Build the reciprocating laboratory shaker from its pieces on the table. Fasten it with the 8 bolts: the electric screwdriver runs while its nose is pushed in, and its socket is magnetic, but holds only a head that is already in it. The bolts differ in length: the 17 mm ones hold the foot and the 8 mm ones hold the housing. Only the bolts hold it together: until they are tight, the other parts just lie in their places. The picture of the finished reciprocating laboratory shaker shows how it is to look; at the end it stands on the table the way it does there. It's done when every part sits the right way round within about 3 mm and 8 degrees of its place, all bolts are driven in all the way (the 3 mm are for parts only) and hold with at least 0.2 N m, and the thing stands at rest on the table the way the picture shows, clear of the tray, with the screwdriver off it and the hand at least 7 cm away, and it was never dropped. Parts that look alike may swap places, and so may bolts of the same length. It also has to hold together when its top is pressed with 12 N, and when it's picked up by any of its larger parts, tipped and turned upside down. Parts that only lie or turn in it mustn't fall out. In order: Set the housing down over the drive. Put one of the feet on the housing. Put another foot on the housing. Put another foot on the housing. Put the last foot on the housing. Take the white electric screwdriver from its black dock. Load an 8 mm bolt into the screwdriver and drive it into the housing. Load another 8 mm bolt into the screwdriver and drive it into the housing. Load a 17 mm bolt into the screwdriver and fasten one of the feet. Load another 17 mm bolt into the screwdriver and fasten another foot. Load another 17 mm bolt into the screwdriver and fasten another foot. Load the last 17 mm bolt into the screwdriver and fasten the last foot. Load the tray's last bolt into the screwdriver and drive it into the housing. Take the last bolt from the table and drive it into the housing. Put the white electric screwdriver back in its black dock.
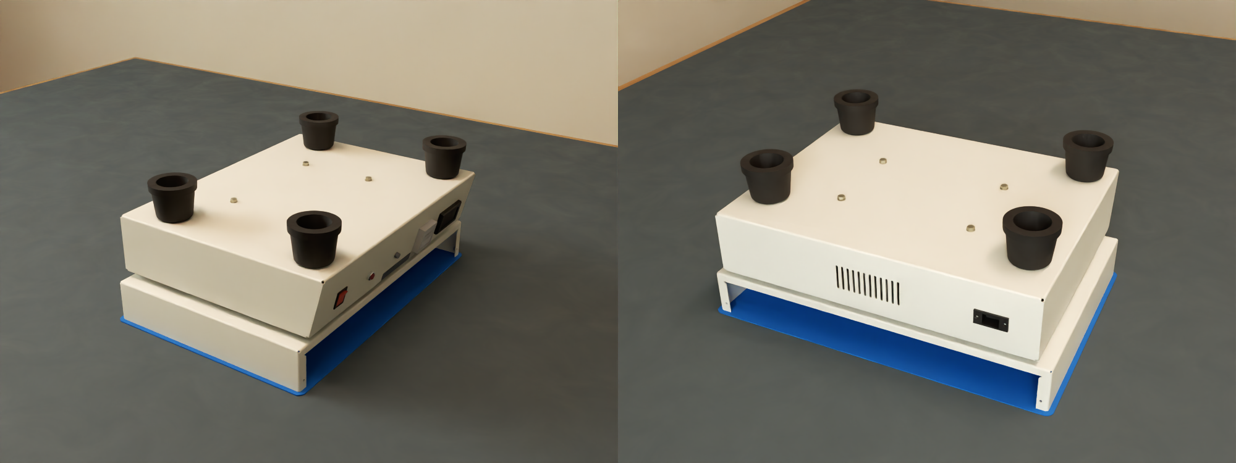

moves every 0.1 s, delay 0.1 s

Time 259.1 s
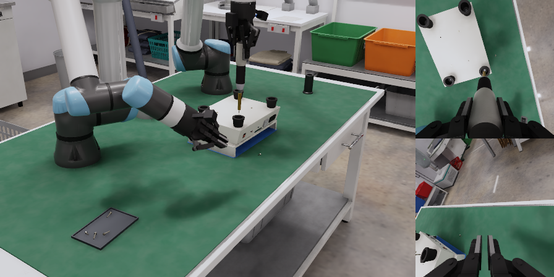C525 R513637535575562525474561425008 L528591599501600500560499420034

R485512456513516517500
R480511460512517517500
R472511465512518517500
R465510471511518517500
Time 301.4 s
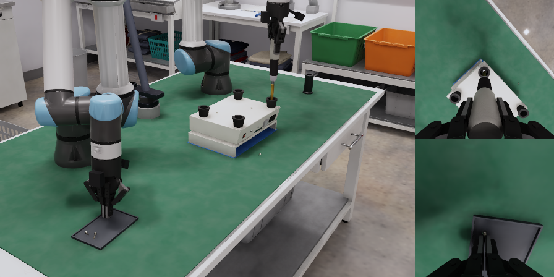C525 R437672502495599487594500465002 L561597643501600499519499402034

L500501500
L500503500
hold
hold
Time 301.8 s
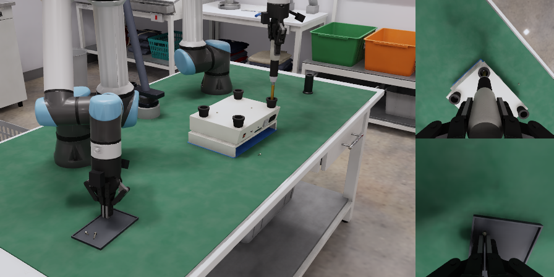C525 R437672502495599487594500465002 L561598643501600499519499402034

hold
hold
hold
L500502500
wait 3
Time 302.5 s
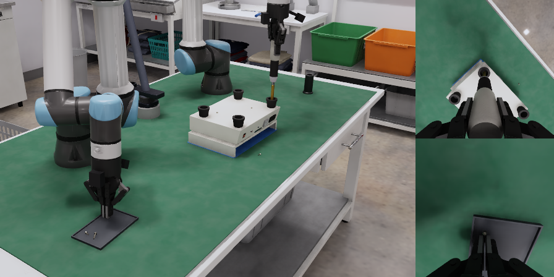C525 R437672502495599487594500465002 L561598643501600499519499402034

L499500500
L499499501
L499498501
L499498500
hold
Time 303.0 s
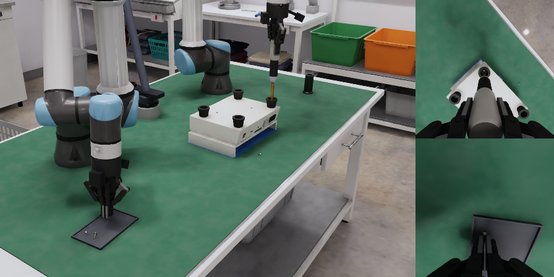C525 R437672502495599487594500465002 L560598643501600499519499402034

L500502500
L500503500
hold
L500500500
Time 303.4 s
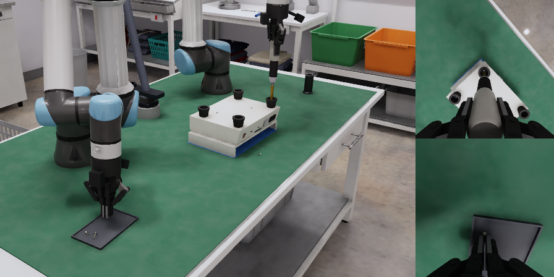C525 R437672502495599487594500465002 L560599643501600499519499402034

hold
hold
hold
hold
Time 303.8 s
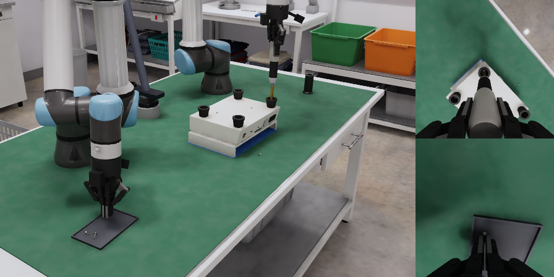C525 R437672502495599487594500465002 L560599643501600499519499402034

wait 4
L500500500
L500501500
L500502500
L500503500
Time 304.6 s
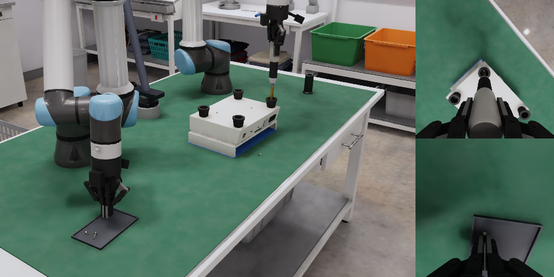C525 R437672502495599487594500465002 L560600643501600499519499402034

L500503499
hold
L500501500
hold
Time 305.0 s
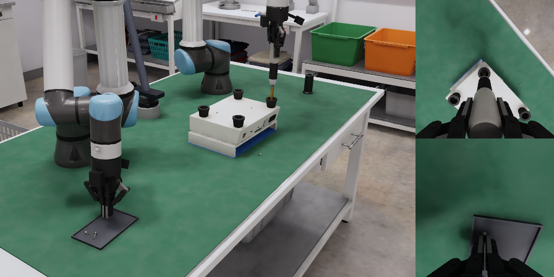C525 R437672502495599487594500465002 L560601643501600499519499402034

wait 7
L501500500
L501499500
L501498500
hold
